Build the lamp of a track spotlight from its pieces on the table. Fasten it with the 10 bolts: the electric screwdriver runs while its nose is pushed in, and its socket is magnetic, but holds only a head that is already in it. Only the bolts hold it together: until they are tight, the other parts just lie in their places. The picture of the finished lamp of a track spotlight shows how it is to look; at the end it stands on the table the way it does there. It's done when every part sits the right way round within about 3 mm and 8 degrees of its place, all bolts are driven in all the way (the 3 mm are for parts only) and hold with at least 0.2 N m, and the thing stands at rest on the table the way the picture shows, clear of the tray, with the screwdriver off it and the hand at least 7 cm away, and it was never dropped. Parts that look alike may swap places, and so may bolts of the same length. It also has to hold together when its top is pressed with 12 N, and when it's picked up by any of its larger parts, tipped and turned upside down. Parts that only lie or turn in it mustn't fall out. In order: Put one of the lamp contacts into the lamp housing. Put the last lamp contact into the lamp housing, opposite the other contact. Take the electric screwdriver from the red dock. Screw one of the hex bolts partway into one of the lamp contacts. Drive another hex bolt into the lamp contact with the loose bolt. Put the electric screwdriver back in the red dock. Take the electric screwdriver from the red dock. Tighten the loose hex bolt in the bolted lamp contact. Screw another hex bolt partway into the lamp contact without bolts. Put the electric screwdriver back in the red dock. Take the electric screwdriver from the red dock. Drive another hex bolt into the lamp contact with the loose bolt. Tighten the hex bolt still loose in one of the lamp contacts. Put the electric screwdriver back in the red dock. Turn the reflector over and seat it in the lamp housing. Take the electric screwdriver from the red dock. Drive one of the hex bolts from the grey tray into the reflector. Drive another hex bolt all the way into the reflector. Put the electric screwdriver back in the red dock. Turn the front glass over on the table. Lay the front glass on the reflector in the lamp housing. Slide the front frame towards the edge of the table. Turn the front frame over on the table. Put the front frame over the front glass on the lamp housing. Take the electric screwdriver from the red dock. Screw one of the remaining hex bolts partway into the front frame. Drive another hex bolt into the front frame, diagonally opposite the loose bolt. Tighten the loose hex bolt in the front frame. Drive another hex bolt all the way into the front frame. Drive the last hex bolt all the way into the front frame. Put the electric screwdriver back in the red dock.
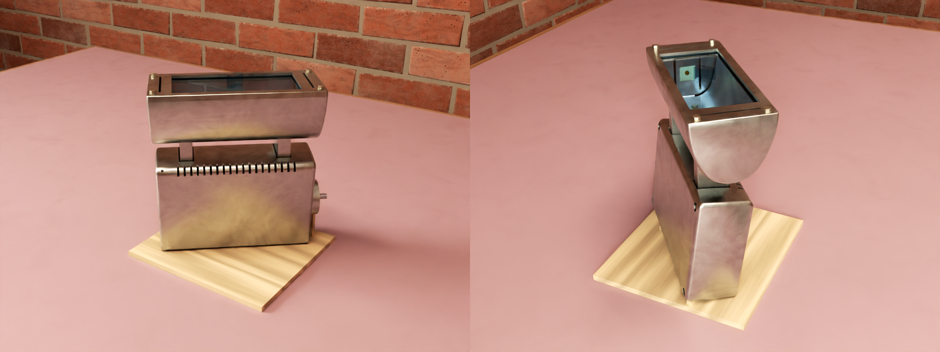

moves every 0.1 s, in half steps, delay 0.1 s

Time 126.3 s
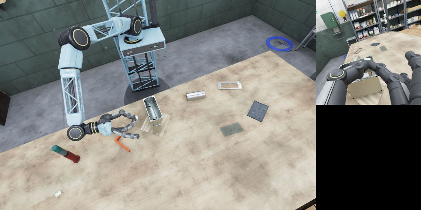C555 R451675354596509527524527407000t500490675i530595676m500507678r470595676e384602430

R558516512468494478500
R549522509475496482500
R538522508482496487500e512526486
R528522507489496491500
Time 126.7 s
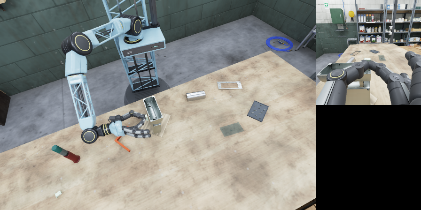C555 R461679357595501530530504405000t500490675i530595676m500507678r470595676e385609427

R518518505493498496500
R508516500
R504514502
R504510502
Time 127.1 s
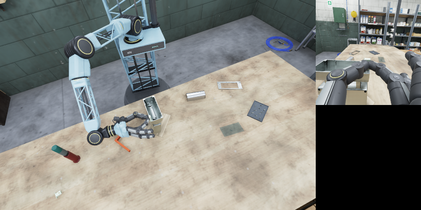C555 R464683357595500531531500405000t500490675i530595676m500507678r470595676e387612426

R501504501
R500502500
hold
hold
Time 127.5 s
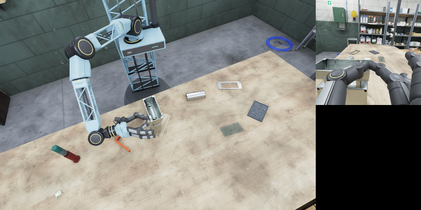C555 R464684357595500531531501405000t500490675i530595676m500507678r470595676e387612426

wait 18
R500502500
R500506500
R501510499
R501508499
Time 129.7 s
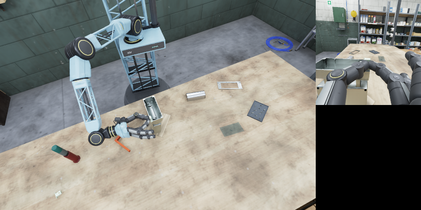C555 R464685357595500531531501405000t500490675i530595676m500507678r470595676e387613425

R500506500
R500506500
R501506501
R501504501
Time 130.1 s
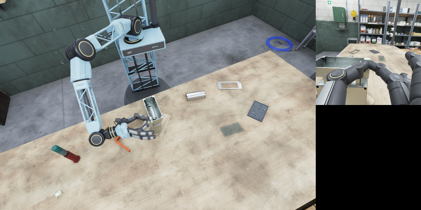C555 R465686357595500531531501405000t500490675i530595676m500507678r470595676e387614425

R500504500
hold
R500500500
hold
hold
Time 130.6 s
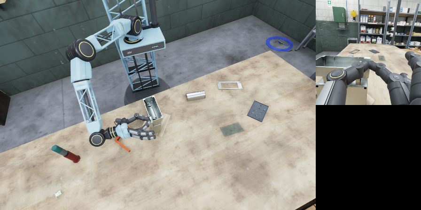C555 R465687357595500531531501405000t500490675i530595676m500507678r470595676e387614425

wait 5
Rt500519490i500504498m500469481r500504498
Rt500509495i500515492m500484491r500515492
Rt500498500i500521487m500501499r500521487
Rt500494500i500522486m500507500r500522486
Rt500495501i500518487r500518487
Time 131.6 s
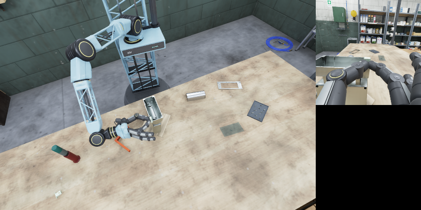C555 R465687357595500531531501405000t500489675i530610668m500508678r470610668e387614425

hold
hold
Rt500499500
hold
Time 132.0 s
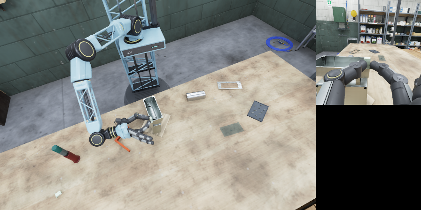C555 R465687357595500531531501405006t500485676i530624657m500514678r470624657e387614425

hold
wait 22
R497498500t500499500
R494498500
R492498497m500501500
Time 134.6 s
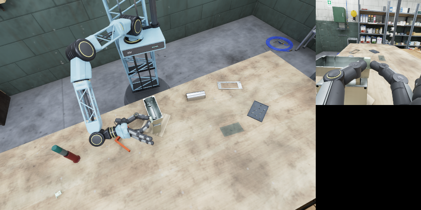C555 R464687357595500531531501405007t500484676i530624657m500514678r470624657e387614425

R487496495t500499500
R483494494
R480492494498500504500t500499500m500502500
R480490494497500508500m500501500
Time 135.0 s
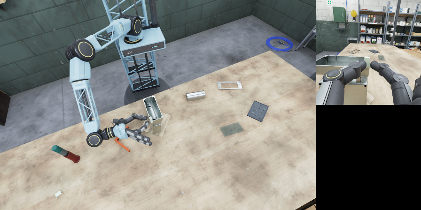C555 R461686356595501531531500405009t500483676i530624657m500515678r470624657e386614425

R483486494494500514500t500498500m500502500
R487484495492500521500
R497480500489498529500
R504478502487498536500
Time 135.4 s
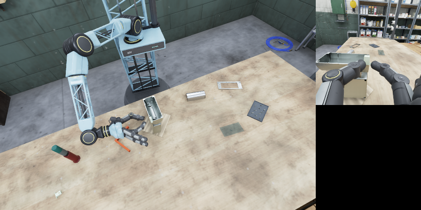C555 R458683355594517531531500405012t500481676i530624657m500516678r470624657e388604428

R513476505486498543500
R517474506483498549500
R520472506481498553500
R521474508480498554500
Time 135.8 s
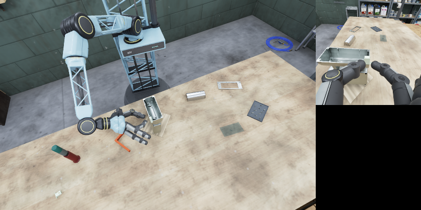C555 R461678356582551528532500405012t500481676i530624657m500517678r470624657e400581434

R521474508481498553500t500499500m500501500
R521474508481498553500
R521476508481498553500
R524476508481498553500
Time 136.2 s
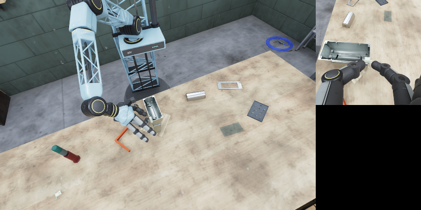C555 R465674357556581519533499406014t500480676i530624657m500517678r470624657e418561444

R524476508481498553500
R524480508481498553500
R522486506483498549500
R521494505486498543500
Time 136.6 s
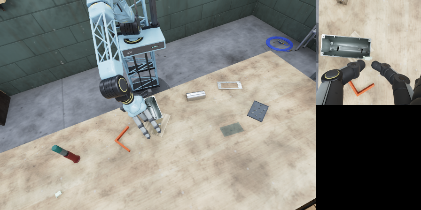C555 R469670359523597507534499406014t500480676i530624657m500517678r470624657e438549454

R515502505489498535500
R513506505492498527500
R507510504494498520500
R504516502
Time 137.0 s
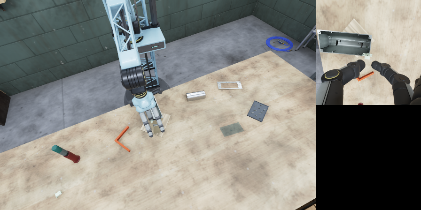C555 R471671359503600501535500406014t500480676i530624657m500517678r470624657e449546458

R503514500497500506500
R500512500
R501506501
hold
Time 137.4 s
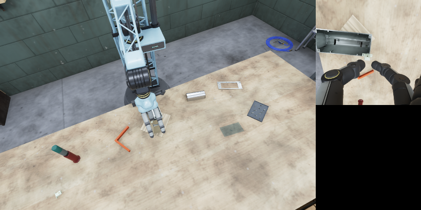C555 R471673359500600500535500406014t500480676i530624657m500517678r470624657e451547458

R500502500
hold
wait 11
R500502500
R500506500500504500500
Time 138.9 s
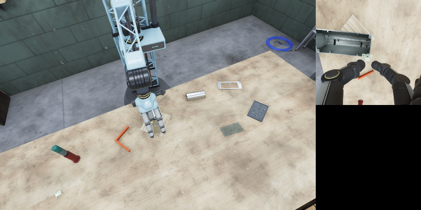C555 R471674359500600500535500406014t500480676i530624657m500517678r470624657e451547458

R501512501500506500500
R500518503500508500500
R500516503
R500512500500504500500
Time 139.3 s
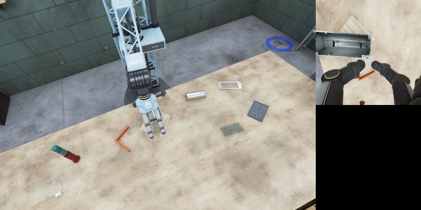C555 R471677360500600500531500405014t500480676i530624657m500517678r470624657e452548457

R500508500
hold
R500502500
hold
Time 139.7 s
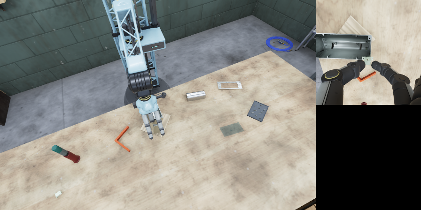C555 R471678360500600500530500404014t500480676i530624657m500517678r470624657e452548456

hold
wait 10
Rt500503500m500498500
Rt500505500m500495500
Rt500505500
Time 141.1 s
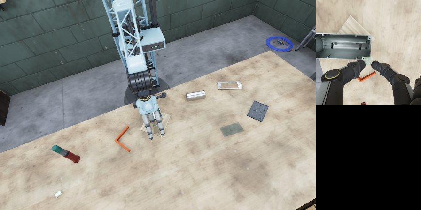C555 R471678359500600500530500404011t500482676i530624657m500516678r470624657e452548456

Rt500505500m500495500
Rt500505500m500495500
Rt500505500m500495500
Rt500503500m500498500
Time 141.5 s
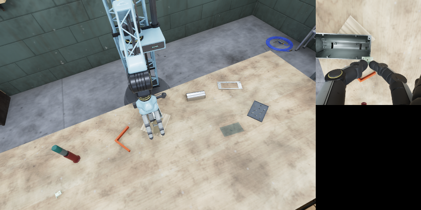C555 R471678359500600500530500404000t500488676i530624657m500510678r470624657e452548456

Rt500507497i500498502m500489495r500498502
Rt500515493i500493506m500476488r500493506
Rt500523488m500466480
Rt500523488i500492506m500465479r500492506
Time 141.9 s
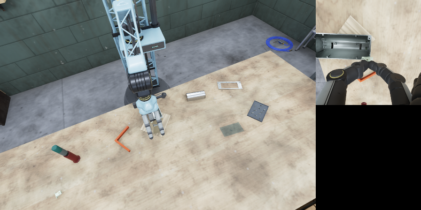C555 R471678359500600500530500404000t500489676i530619661m500508678r470619661e452548456

Rt500523487i500492506r500492506
Ri500492506r500492506
Ri500492505r500492505
Ri500492505r500492505
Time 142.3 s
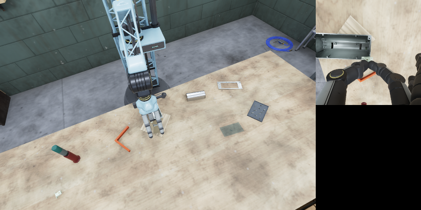C555 R471678359500600500530500404000t500489676i530610668m500508678r470610668e452548456

Ri500492505r500492505
Ri500492505r500492505
Ri500492504r500492504
Ri500495502r500495502
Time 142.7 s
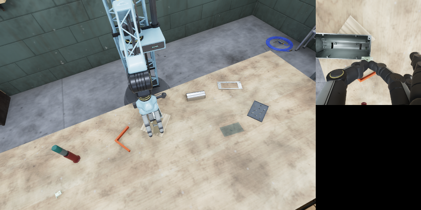C555 R471678359500600500530500404000t500489676i530601674m500508678r470601674e452548456

Ri500497501r500497501
Ri500496502r500496501
hold
Ri500497501
hold
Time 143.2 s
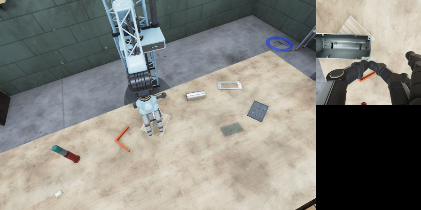C555 R471678359500600500530500404000t500489676i530594676m500508678r470594676e452548456

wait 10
R500498500
R500496500
R500492500
R499488501
